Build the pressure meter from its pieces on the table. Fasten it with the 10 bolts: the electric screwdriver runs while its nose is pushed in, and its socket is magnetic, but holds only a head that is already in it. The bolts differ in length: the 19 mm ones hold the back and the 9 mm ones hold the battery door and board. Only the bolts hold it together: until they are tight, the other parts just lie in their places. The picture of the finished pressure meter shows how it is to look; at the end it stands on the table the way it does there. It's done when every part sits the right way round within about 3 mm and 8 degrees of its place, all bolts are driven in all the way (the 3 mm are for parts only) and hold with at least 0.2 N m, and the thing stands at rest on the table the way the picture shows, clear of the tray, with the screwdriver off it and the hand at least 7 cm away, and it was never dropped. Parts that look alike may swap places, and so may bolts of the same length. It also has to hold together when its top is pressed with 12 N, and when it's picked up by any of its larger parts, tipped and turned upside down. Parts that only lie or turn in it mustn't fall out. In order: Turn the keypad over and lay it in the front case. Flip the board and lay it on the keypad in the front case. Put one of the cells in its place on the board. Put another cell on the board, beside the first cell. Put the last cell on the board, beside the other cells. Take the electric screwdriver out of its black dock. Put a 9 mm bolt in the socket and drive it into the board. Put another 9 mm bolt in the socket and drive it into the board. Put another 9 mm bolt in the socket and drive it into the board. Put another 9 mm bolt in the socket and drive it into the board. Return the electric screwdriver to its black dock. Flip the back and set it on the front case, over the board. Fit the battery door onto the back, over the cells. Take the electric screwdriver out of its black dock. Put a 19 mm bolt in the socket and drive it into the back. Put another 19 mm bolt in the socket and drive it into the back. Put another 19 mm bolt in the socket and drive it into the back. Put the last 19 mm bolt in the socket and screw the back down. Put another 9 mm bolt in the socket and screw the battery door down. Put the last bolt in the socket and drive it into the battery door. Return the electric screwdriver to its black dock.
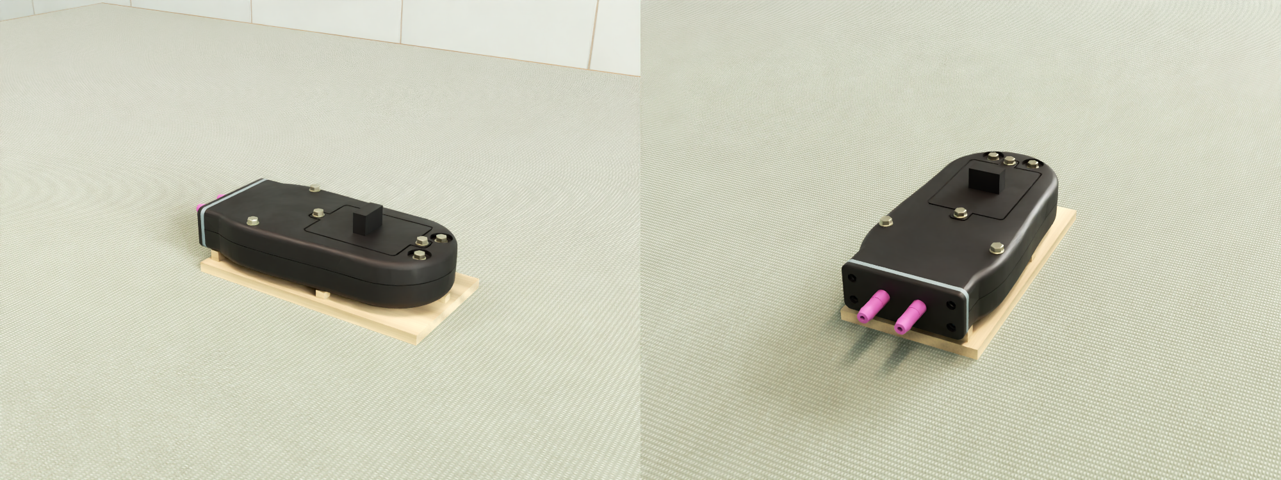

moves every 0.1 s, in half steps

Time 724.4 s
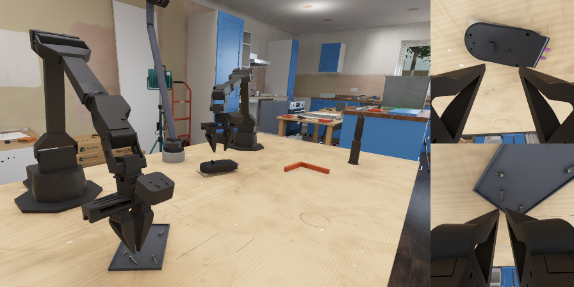C514 R472579351517598489568497574008 L515564481502600490579504561052

L627442489499446535500
L635448492498440537500
L636448494494438538500
L638446498491436538500
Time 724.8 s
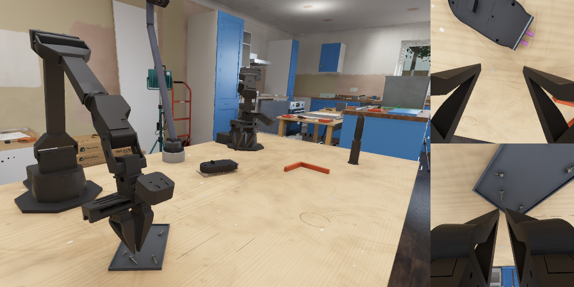C514 R472579351517598489568497574008 L535561480487599492555514582060

L636442502489436539500
L634440506488436538500
L633438510485436537500
L631438514484436536500
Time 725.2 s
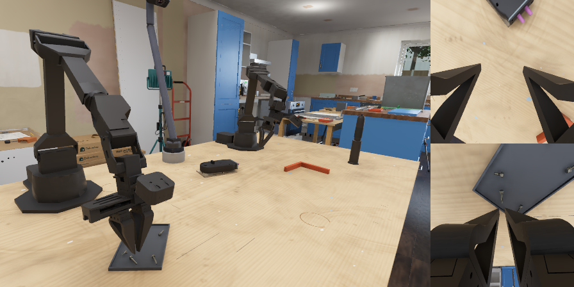C514 R472579351517598489568497574008 L553558481473595485526522594060

L632436519482434534500
L632436524481434533500
L632434527478434533500
L631434533476436530500
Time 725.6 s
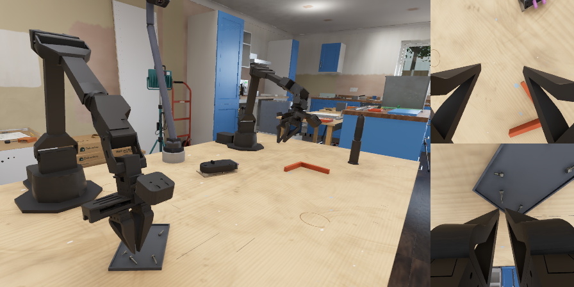C514 R472579351517598489568497574008 L575553484463587467483529594060

L630436537477438528500
L622442541477440526500
L615446542479442524500
L609452544479444521500
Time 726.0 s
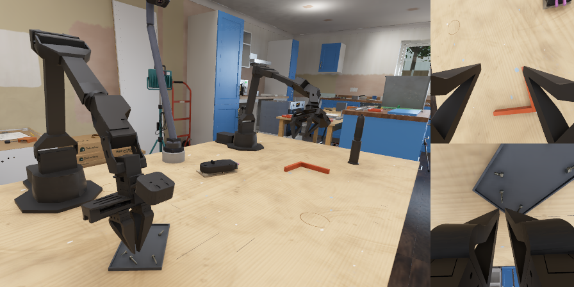C514 R472579351517598489568497574008 L592549490463579451455531584060

L606454547480446520500
L606456550480446520500
L603456553479448519500
L602456557478446517500
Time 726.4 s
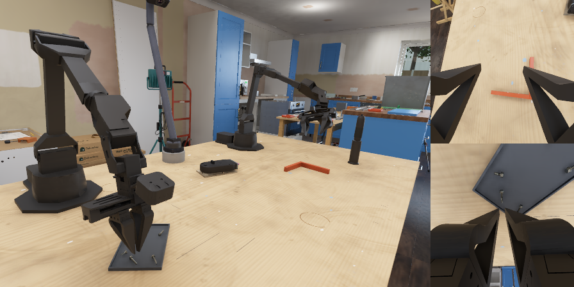C514 R472579351517598489568497574008 L608547497469570436430528565060

L603456561478446517500
L601456568478446517500
L601456574476446516500
L600454579477446513500
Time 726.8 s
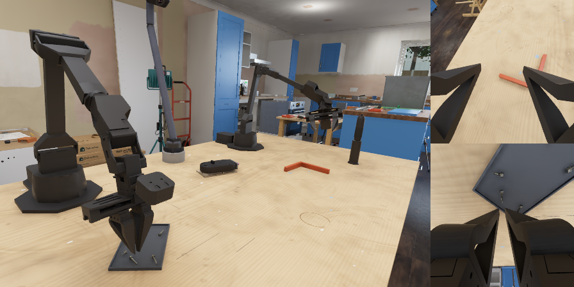C514 R472579351517598489568497574008 L625545508482560422410523537060

L599454583477446513500
L597454590475444511500
L594454596475444511500
L591456601475444509500
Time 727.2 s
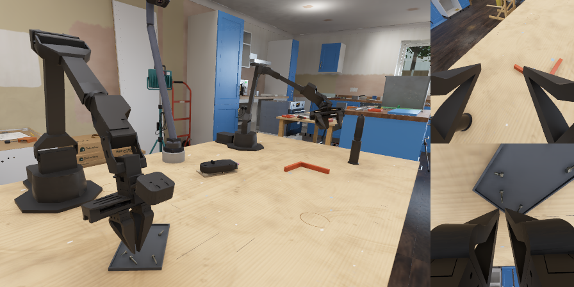C514 R472579351517598489568497574008 L640543521501550413402516508060

L587454607475444509500
L582456612475444509500
L578454618474444507500
L573456617476446506500
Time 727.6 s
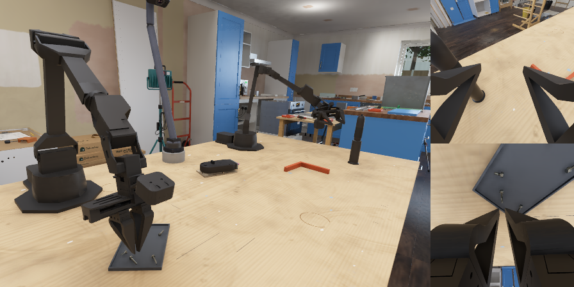C514 R472579351517598489568497574008 L653540537523541412403507478060

L569460616477448504500
L561474596480454505500
L554488572483460505500
L548496535489472502500
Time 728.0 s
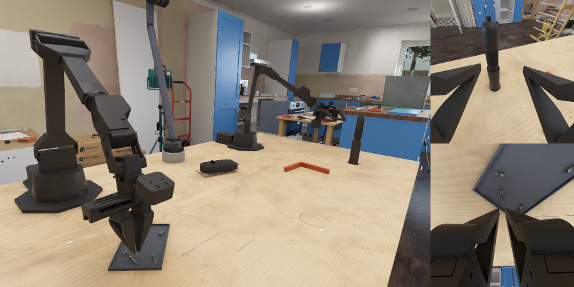C514 R472579351517598489568497574008 L662539550540534415409501458060

L542500505492482500500
L535502488
L527496482
L517486483
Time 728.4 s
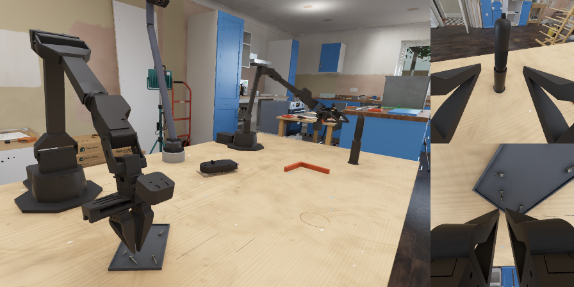C514 R472579351517598489568497574008 L666541551546533417413498451060

L508482491
L503480495
L503478497497500494500
hold
hold
L503480497
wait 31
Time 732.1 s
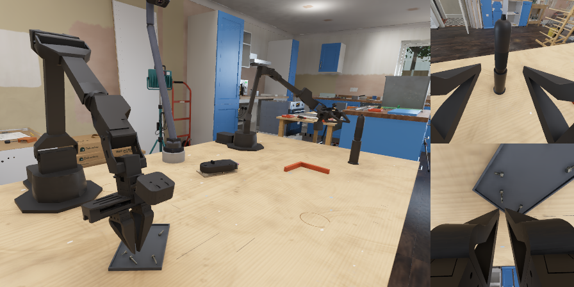C514 R472579350517598489568497574008 L667541550546532417413498451060

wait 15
L507486493
L515490487
L523496474
L529500463
L535504452
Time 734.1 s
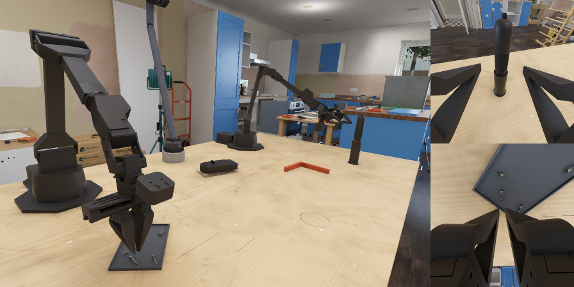C514 R472579350517598489568497574008 L669542547546532417413498451060

L537506445
L537508443
L534506445
L530504452
